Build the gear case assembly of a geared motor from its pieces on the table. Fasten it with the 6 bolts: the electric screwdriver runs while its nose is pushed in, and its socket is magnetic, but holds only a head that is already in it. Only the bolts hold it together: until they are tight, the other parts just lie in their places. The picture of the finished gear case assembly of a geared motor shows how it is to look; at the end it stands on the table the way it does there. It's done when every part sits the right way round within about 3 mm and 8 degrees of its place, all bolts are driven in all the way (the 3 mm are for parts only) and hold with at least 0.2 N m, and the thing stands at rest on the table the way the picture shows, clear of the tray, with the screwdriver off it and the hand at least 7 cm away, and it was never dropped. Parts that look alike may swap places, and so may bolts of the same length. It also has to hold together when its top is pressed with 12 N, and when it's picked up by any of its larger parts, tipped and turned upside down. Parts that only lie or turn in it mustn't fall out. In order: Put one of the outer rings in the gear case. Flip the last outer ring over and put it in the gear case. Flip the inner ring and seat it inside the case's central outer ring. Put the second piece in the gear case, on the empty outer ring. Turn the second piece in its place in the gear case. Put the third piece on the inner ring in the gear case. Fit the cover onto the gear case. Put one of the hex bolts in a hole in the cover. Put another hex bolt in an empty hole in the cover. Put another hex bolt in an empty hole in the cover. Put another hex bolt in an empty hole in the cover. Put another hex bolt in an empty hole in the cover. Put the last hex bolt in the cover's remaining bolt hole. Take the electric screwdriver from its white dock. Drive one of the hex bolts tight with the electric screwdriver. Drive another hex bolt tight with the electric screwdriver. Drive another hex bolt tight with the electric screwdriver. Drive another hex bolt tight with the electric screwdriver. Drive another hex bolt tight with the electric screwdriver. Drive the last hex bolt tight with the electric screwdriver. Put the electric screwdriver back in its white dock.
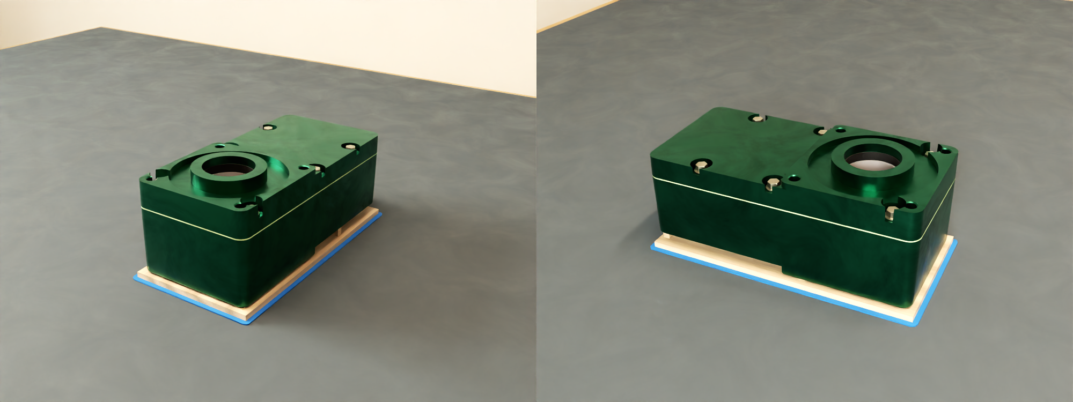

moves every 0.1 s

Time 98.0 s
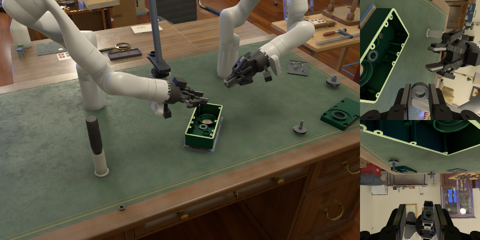C537 R520664500583542536461497592034e403571474 L545657516420548464462413469020e596549576

R477512468498501513500 L489512492515494489500
R475513466497501515503 L490511492514494489500
R472515461497502516503 L490510494513494489500
R470516458497502517503 L492509494512494490500
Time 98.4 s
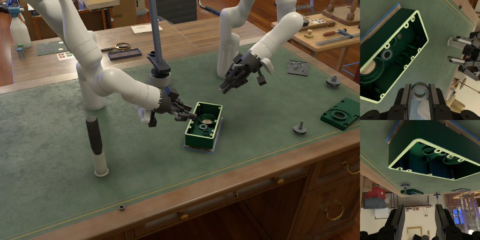C537 R509669484573560532465492593037e408561483 L541662513431565469454427449020e583544578

R469518456496503518496 L493509494511494490500
R470517457496503518500 L494509494510494490500
R469516456496503517500 L492508495510494491500
R467517455495503517500 L493508494509494491500
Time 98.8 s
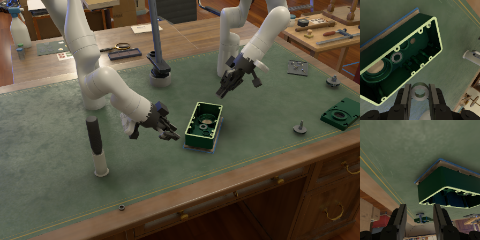C537 R495677466558577526472490595033e415557487 L539665510443578474451442434020e573542579

R468516455495503518500 L493508495509494491500
R469516456495503518500e527503501 L493508495509494491500
R468516457495504517500 L493507494508494492500
R468518458495504517503 L493507494507494492500
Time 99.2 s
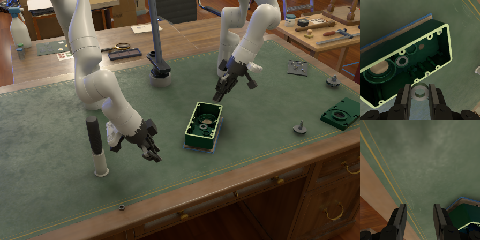C537 R481683448539591517480490597033e424558487 L536669508455587480452457424020e564542577

R469518458494504517500 L494508495507493492500
R469517459494504517500 L494508496507493491500
R469516458494505517495 L494508496507493491500
R470516458494505517500 L493507495507493491500
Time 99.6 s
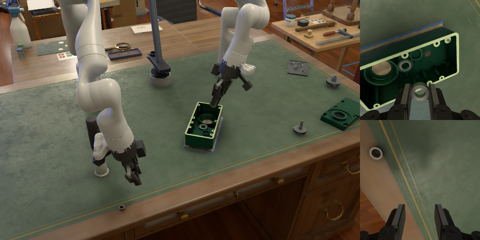C537 R468690430517598508488494599035e433564484 L533672506467593485456471415020e555543575

R472515461494504515500 L493508495508493490500
R476513464494503513500e523518492 L492508495507493490500
R483510473495502510500 L492509495507492489500
R491507485497501506500 L493509494507492489500
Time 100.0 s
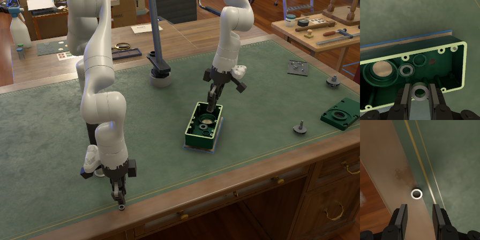C537 R459694417501600501493499600031e441571480 L530675504482598492462486408020e543546572

R496503493 L492509494507491489500
R499501497499500501500 L492510493507491488500
R501500499 L492509494506493490500
L495507495504494492500
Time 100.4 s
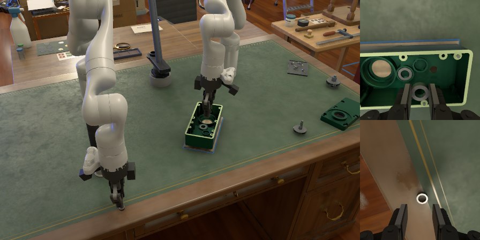C537 R458695416500600500493500600031e442572480 L527679501498600500472499404020e529553567

L498504497
L498502500501499498500
hold
hold
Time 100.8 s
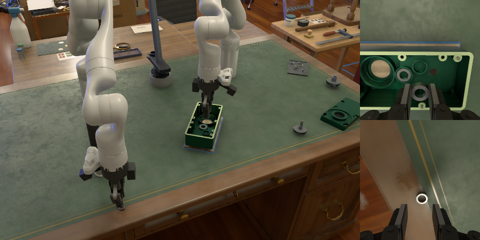C537 R458695416500600500493500600031e443572480 L527679501501600501474501403020e525555565

hold
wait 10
L500501500
L500505500499502498500
L500512500498504494500
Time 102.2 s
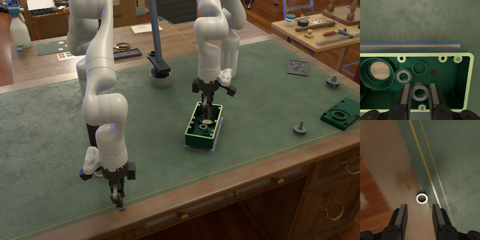C537 R458695416500600500493500600031e443572480 L527681500503600500473501404020e525556565

L499522500498507489500
L500528500497509486500e462520501
L500530501498508487500
L500526501498505491500
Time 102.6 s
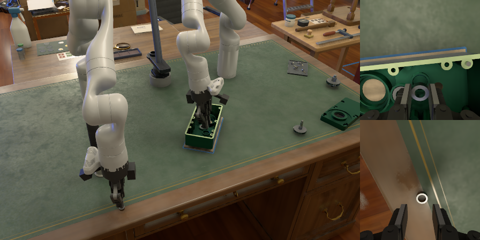C537 R458695416500600500493500600031e443572480 L527692500519598496463504407020e512563565

L500521500
L499516500499501499500
L499509500
L500505501
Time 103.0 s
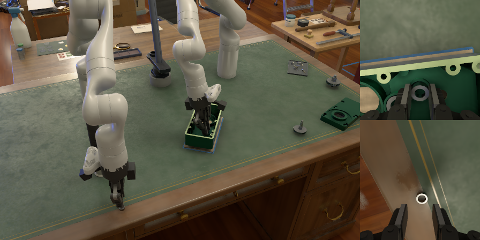C537 R458695416500600500493500600031e443572480 L527698501521598495462504408020e508567563

L499502501500499500500
L499502501500498500500
L499502501500497500500
L498503501500497500500
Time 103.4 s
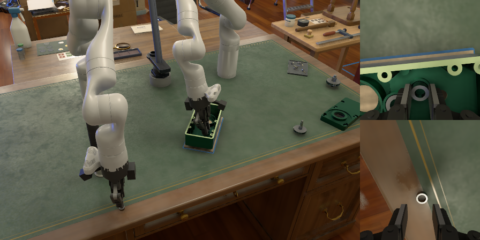C537 R458695416500600500493500600031e443572480 L526698501522598495465503406020e508567563

L498503501499497501500
L498503501500496502500
L499503500502496508500
L500503500503495513500
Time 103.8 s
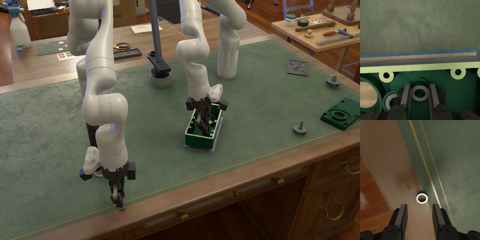C537 R458695416500600500493500600031e443572480 L527698501515599497470502405020e510566562

L500503500503495515500
L500502500503496513500
L500501500502498508500
L499501500501499503514
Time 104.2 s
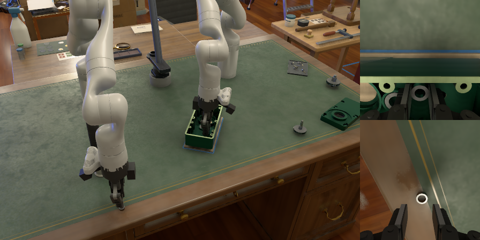C537 R458695416500600500493500600031e443572480 L527698501500600501474501403020e524563557

L499501500500500500507
hold
L501500500
hold
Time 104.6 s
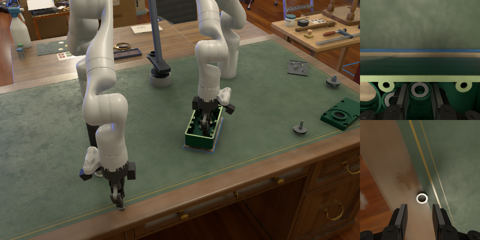C537 R458695416500600500493500600031e443572480 L527698501500600501474501403028e524563556

hold
hold
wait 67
R500500500500500501500
R500500500500500504500 L500495500
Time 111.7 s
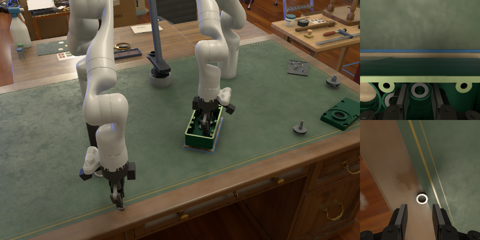C537 R458695416499600500493500600031e443572480 L527698501500600501474501403028e524563556

R500501501499500508500 L500489500
R501504502499500516500 L499477499
R500507501499500524500 L499466500
R502509502499499530500 L504458504
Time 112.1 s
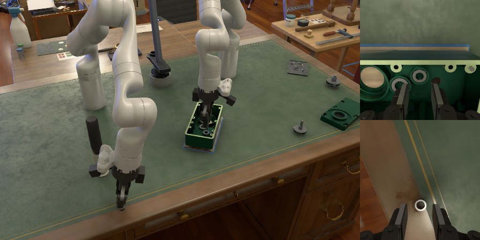C537 R458697416473596499493500600031e456578482 L527687501500600500474500403028e525559561

R500508500498500532500 L512457510
R501510501498500527500 L522464519
R500512500498500519500 L530472527500501500500
R499511500499500510500 L538480532
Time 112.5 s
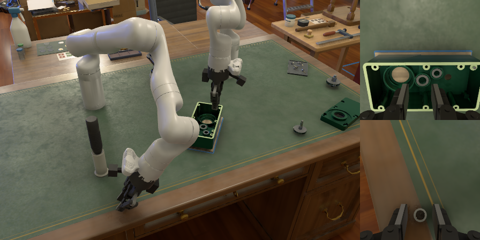C537 R459701416444583496494500600031e475598484 L537673510500600500473500404028e532549572

R500508500 L539481531500501500500
R500504499 L539482531
R500503500500500500469 L539481530501501500500
R500502501 L539481531501501499500
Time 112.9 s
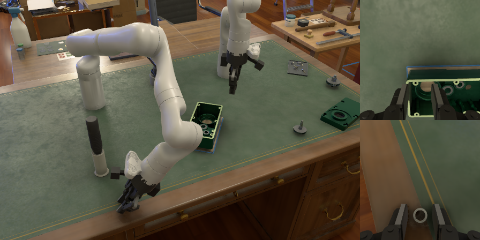C537 R459703416442582496494500600031e477602484 L554665523499600500472500404028e543540585

L538481531
L536481529500501499500
L533482526
L523486519501501500500
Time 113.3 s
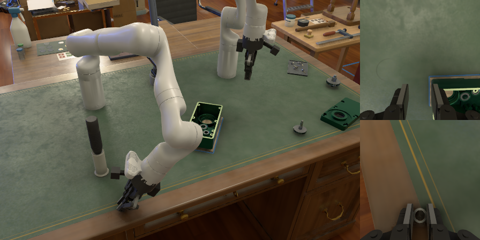C537 R459703417442582496494500600016e477602484 L568657535500600500471500404028e551534598

L515491512
L508496506
hold
hold
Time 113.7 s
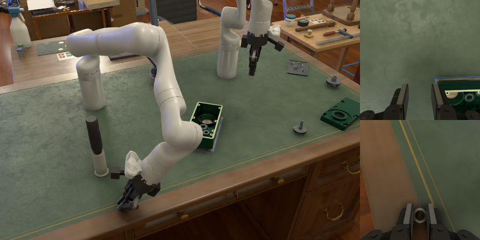C537 R459703417442582496494500600016e477602484 L571655537500600500471500404028e554533601

hold
hold
hold
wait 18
R500498500
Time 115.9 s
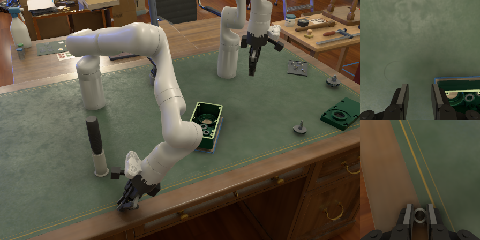C537 R459703417442582496494500600016e477602484 L571656537500600501471501404028e553534601

R500493500
R502486501500499499500
R507476508501499496500
R514471517503499492500e493466513
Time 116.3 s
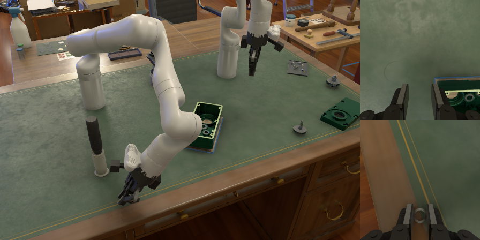C537 R460696419446584497493499600016e476596486 L571656537500600501471501404028e553534601

R523474527506499486500 L499499499499502503500
R528481534508498482500 L498499498497505506500
R530483537508498480500 L497498497495507509500
R532482538508498479500 L496499496495507510500
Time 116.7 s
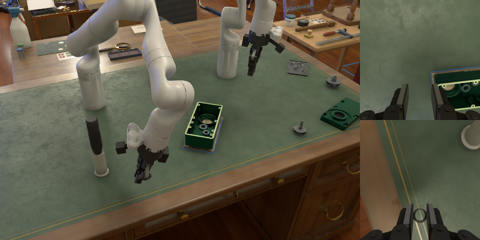C537 R472687433469595504488492599016e469578492 L570655536491599496464493407028e555533602

R531482538508498479500 L496498496494507510500
R530483539508498479500 L496498496494508511504
R531484539507498478500e470469512 L497498496493508511500
R532485540507498478500 L497498495493508510500
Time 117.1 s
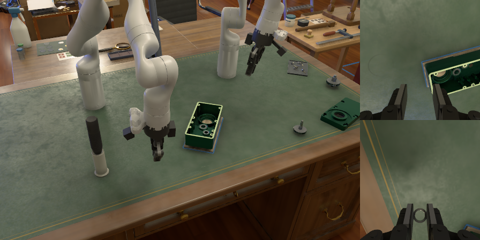C537 R485680450498599514481486597016e456563497 L568655534475596490455479413032e559533601

R531484540507498478500 L497498496493507510500
R530483539507498478500 L497498496493507510497
R529483538506498478500 L497498496492507510500
R530484538506498478500 L497498495491507510500
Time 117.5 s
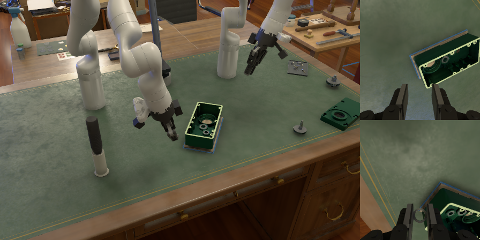C537 R498673466527594523473485595016e443553501 L566654532461590483450463421029e562534598

R531485538506498478500 L497498496491507511500
R532486539506498478500 L496498496491507511500
R531486540505498478500 L495497496490507510500
R530485537505499478500e478499493 L496498496490507510500
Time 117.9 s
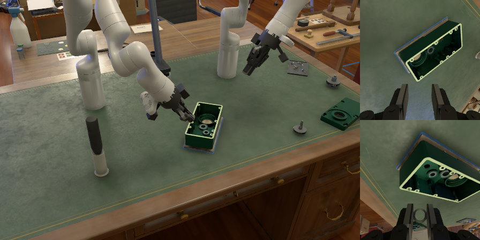C537 R511667483553579530466487593016e432550501 L565653530446581476449446433029e567536593

R529487534505499479500 L496498495489507511504e515508479
R528488530504499481500 L496498495489507511500
R525490528504499483500 L495498495488507511500
R523489527503500484500 L496498494487507512500
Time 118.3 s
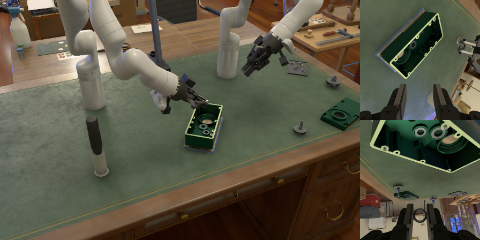C537 R522662496570562535461492592016e426552496 L563652528432567470452428449033e574539585

R521490526503500484500 L495498494486506512500
R521491525503500485500 L494497493485506512500
R520492522503500487500 L492497494484506512500
R519492521503500488500 L491498493484505512503
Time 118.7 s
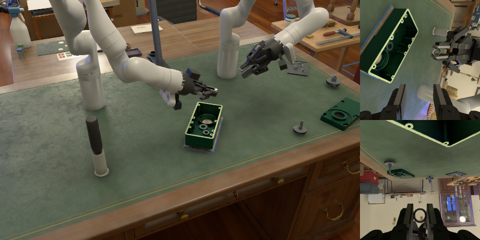C537 R531658506581545538460496591016e423557488 L560650525420547464461412471033e586546576

R517493519502500488500 L487499491484504512500
R515494518502500489500 L483502489486504511500
R512495513502500491500 L481505490491502507495
R509496509501500493500 L481506491
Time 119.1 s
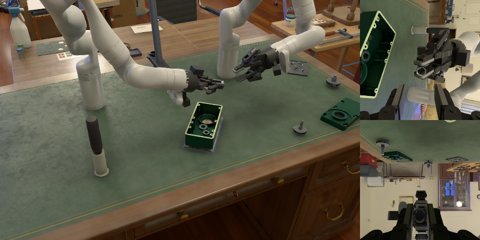C537 R537656513586533539459500591016e423565480 L553651521413531461472405488031e595555567

R505498505 L483505493
L489504496
L494502498
hold
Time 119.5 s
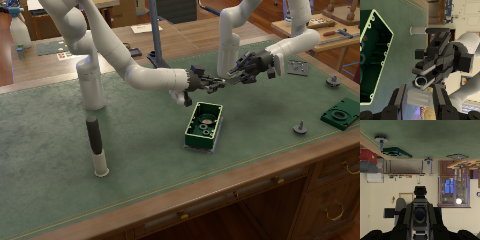C537 R538656514587531539459500591016e424567478 L549653519413530461472405488031e594555565

hold
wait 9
L499500500
L494501497
L489502494e491501494
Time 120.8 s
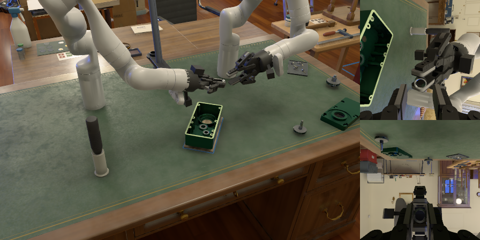C537 R538656514587531539459500591016e423567478 L547653518413530461472405488031e593555565

L488502495
L491503496
L494502498
L497501499
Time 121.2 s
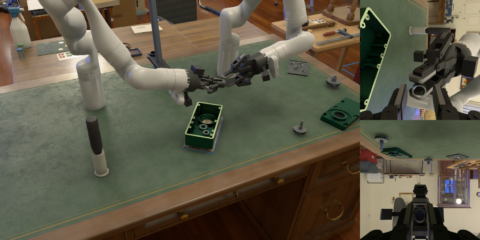C537 R538656514587531539459500591016e424567478 L544654517413530461472405488031e591556562

L500500499
L500500499500500500469
hold
hold
hold
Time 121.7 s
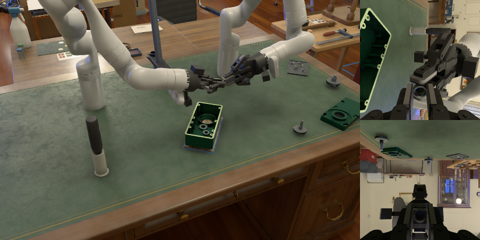C537 R538656514587531539459500591016e423567478 L544654516413531461472405487016e590556562

hold
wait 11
R500501500500500500514
R500501500500500500513
hold
